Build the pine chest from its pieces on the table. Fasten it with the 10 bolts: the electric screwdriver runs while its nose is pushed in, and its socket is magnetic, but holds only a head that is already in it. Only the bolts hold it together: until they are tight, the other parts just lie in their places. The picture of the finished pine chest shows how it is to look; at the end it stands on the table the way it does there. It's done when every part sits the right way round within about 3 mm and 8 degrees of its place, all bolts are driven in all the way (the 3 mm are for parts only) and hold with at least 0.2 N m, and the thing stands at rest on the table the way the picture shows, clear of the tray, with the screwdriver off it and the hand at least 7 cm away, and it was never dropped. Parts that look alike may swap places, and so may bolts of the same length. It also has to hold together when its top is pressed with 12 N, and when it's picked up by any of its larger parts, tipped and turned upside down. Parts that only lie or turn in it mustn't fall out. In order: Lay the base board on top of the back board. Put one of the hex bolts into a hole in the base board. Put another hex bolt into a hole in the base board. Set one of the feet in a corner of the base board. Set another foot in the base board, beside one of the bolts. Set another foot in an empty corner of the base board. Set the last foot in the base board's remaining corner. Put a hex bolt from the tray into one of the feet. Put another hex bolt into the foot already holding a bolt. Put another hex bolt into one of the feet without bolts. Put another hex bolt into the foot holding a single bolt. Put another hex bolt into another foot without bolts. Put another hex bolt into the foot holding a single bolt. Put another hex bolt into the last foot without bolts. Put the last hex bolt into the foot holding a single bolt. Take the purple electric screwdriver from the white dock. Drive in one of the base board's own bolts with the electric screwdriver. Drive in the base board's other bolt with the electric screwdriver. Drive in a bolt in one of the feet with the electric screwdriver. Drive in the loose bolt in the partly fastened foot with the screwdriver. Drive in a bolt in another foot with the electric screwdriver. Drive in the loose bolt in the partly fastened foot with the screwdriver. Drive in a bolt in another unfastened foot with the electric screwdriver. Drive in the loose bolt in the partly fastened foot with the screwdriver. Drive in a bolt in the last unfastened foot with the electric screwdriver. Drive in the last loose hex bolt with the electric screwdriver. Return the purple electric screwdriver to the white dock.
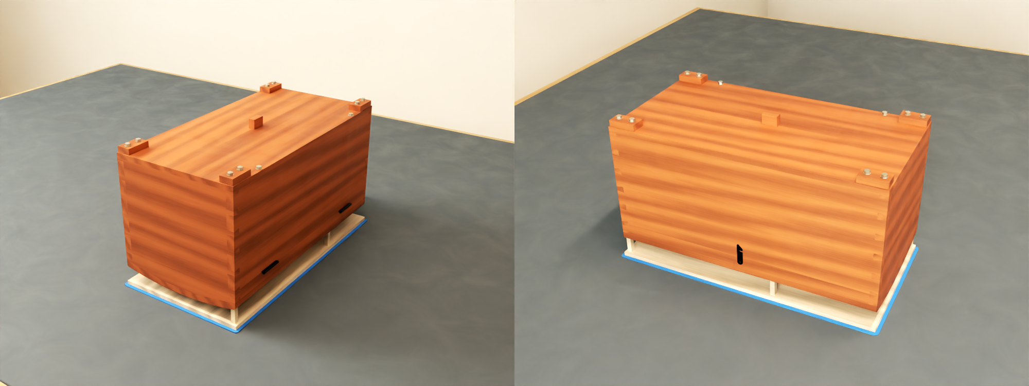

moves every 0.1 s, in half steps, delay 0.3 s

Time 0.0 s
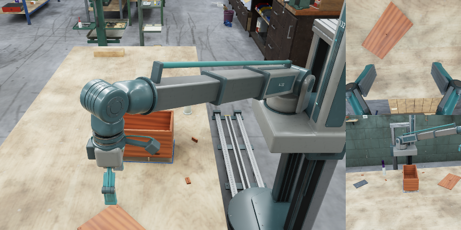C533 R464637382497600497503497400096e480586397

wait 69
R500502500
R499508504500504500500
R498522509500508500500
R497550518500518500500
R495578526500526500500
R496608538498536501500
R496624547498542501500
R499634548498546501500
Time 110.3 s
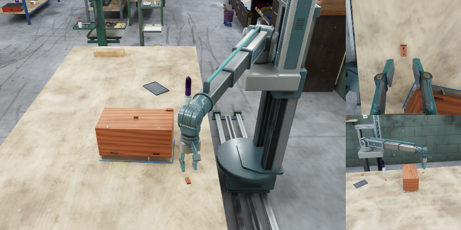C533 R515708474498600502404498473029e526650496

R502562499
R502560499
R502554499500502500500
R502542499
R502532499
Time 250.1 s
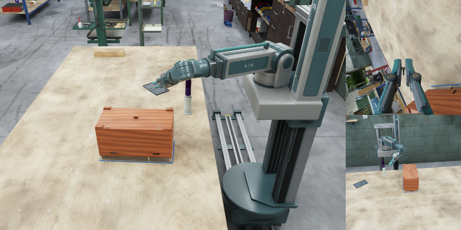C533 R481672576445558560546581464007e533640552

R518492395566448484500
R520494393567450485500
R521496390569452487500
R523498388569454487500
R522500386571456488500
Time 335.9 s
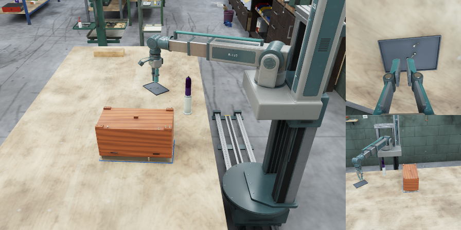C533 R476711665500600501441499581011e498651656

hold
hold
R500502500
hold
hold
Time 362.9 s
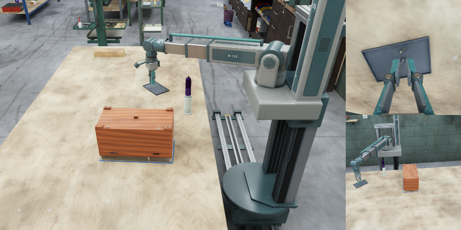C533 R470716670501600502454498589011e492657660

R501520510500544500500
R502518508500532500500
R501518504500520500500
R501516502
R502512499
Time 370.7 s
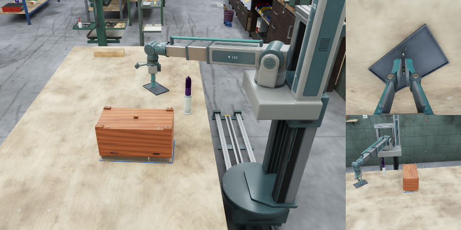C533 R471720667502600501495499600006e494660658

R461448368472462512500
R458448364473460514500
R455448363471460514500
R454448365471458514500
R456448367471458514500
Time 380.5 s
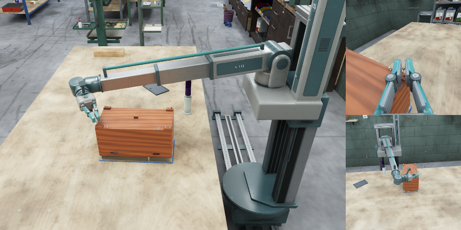C533 R422675512546518413412498453006e418664564

R500512500
R500506500
hold
hold
hold
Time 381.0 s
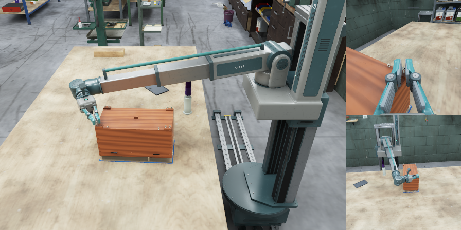C533 R422678511546517413412498453006e418667564

hold
hold
hold
hold
R501500502498500499500
R501500502495500497500
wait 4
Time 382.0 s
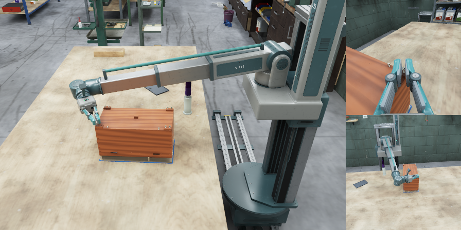C533 R423678512546517413412498453006e418668565

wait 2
R500502500
R500504500
R500508500
R500510500
hold
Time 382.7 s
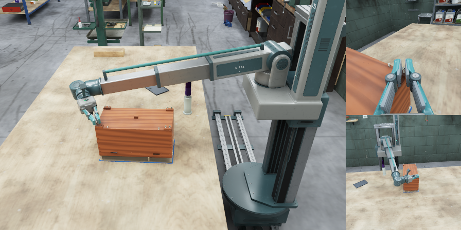C533 R423678512547515413412498453006e418668565

hold
hold
hold
hold
hold
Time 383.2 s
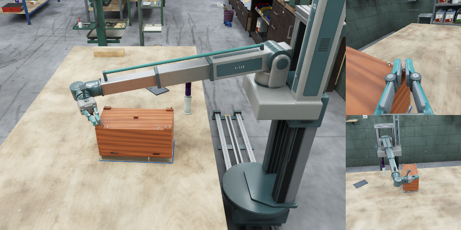C533 R423679512547515413412498453006e418669565

hold
hold
hold
hold
hold
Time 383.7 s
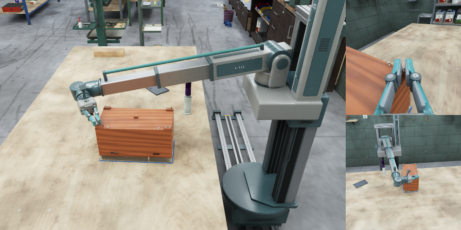C533 R423679512547515413412498453006e418670565

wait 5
R500502500500500500514
R500502500500500500506
hold
hold
hold
R500498500
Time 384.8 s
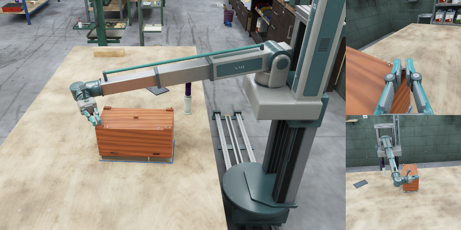C533 R423679512547515413412498453013e418670565

R501494502
R501488504501500502500
R502480506501500502503
R505474519505502509500
R511468539507504519500
R521468567512508534495
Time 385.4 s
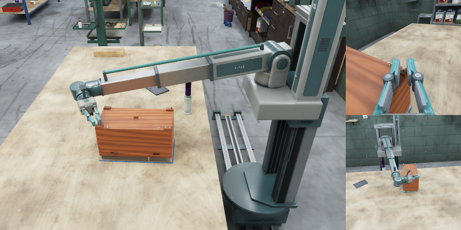C533 R423679512547515413412497453012e418669565

R531474595517510547500
R537480618523510558500
R542482634527510565500
R541486640529506567500
R539488639532504564500
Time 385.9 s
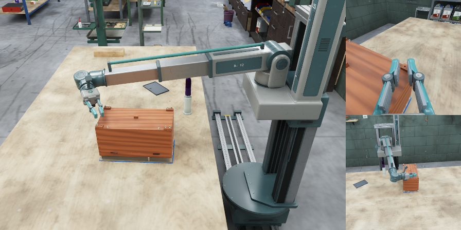C533 R425674520541526412412487455011e424659573

R540500636533502557500
R543514638532502549500
R543528638530502541500
R541538638528502534500
R539542639529502529500
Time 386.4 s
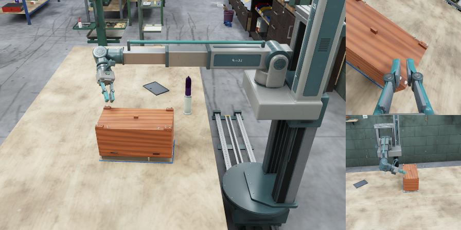C533 R433672546519555419421460454011e443641593

R539542641528502525500
R542544642529500523500
R544544641529500521500
R546548641531498520500
R546548641532496518500
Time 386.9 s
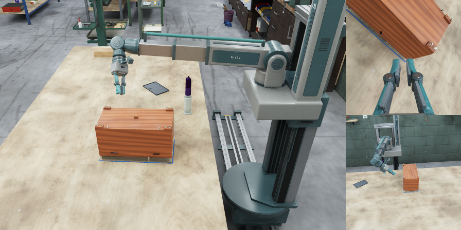C533 R441679573503573431431452446011e461638610

R546550641532496516500
R546550641533494514500
R546548641532494512500
R544546643534494509500
R545542645533492507500
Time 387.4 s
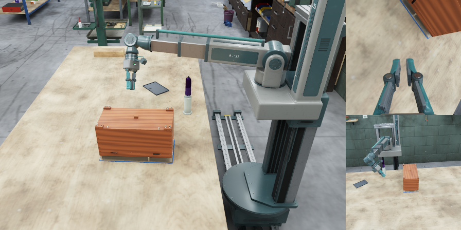C533 R449688600493584447438455436011e474639625

R544540641533490505500
R543538638532490503500
R544540635532488502500
R544544635533488499500
R545546637532486497500
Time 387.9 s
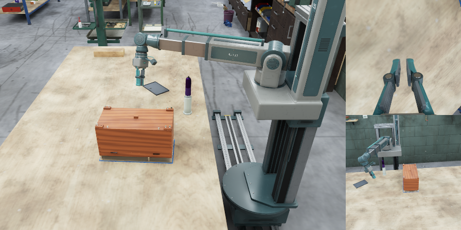C533 R458696628489593465444465425011e485643639

R541550632530486496500
R538552622527486494500
R529554598522490496500
R521554567515492496500
R513544538
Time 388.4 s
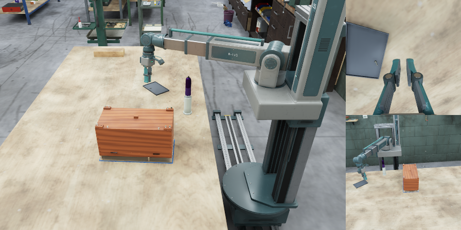C533 R466705654491598484450482415011e491647652

R507530519
R505518509
R501510504
hold
hold
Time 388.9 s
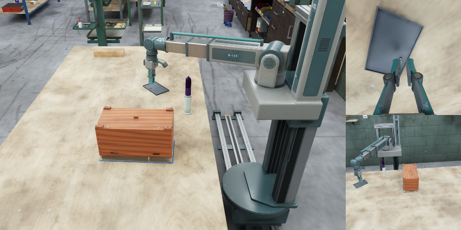C533 R471714667494600494455492411011e493654659

hold
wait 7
R500504500
R500510500500498500500
R502522499500496500500
R502536499500492500500
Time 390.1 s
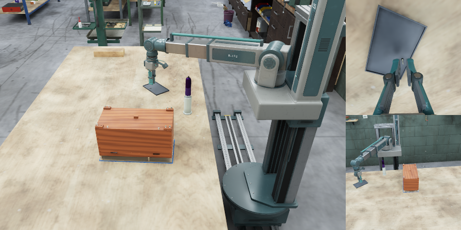C533 R471715668494600494455492411011e493655659

R502544499500492500500
R502544499
R500536500500496500500
R501524502
R499516502
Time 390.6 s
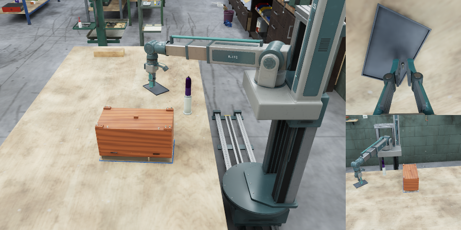C533 R471720668495600494458492410011e493659659

R498510501
hold
hold
R498504501500500500489
hold
hold
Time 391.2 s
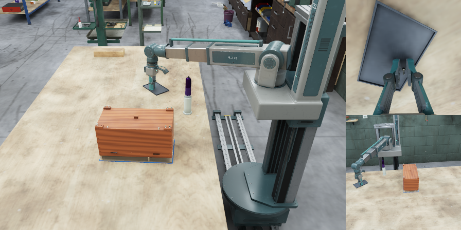C533 R471724668495600494459492409011e493663659

hold
R498504499
hold
hold
hold
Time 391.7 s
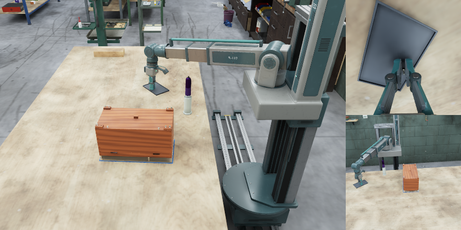C533 R471724668495600494459493409006e493663660

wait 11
R498502501
R498500501
R498492501500498500500
R497482497
R496470485504492499500
R493460467508484498500
R488452441514470498500
R480448414520458497500
R474448393524446495500
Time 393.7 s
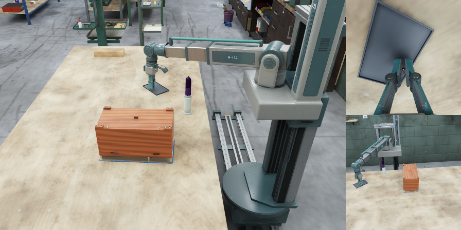C533 R470721667495600495461493408006e492662659

R472450379527440494500
R473450373529436494500
R471448367529434494500
R469446366529434494500
R467444366529436492500
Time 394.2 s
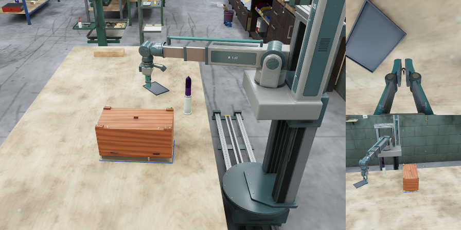C533 R466712650498600508490508401006e489654639

R467444368531438491500
R467446368531438493500
R467446368531438493500
R467448368531440493500
R467450368531440493500
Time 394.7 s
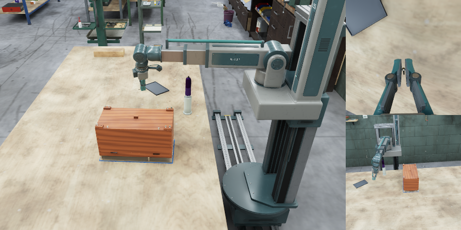C533 R459701625495596527533527410006e485647608

R465450369533442493500
R467450368533444493500
R469452367535446492500
R469452366535448492500
R468450364535448492500
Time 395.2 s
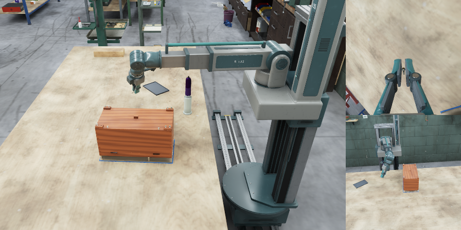C533 R452691600485589544566542437006e484642578

R465448360535450492500
R463448361535452492500
R464450363538454494500
R465452367540456493500
R466456370543458492500
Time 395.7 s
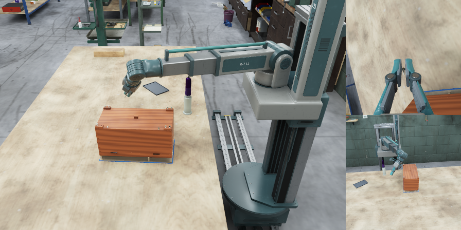C533 R445681573473578556584548474006e485639550

R464462373547458489500
R465472375552458485500
R465480377560458483500
R468488378565460482500
R468492378569462481500
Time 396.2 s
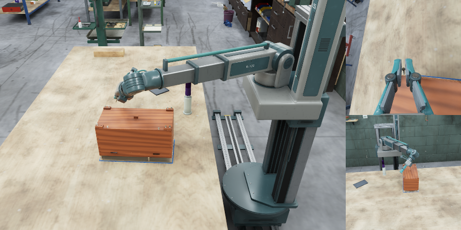C533 R438672548459563566589544513006e484638523

R469494376569466481500
R467496376569468481500
R470500386562474485500
R477510405553480487500
R485520432537486492500
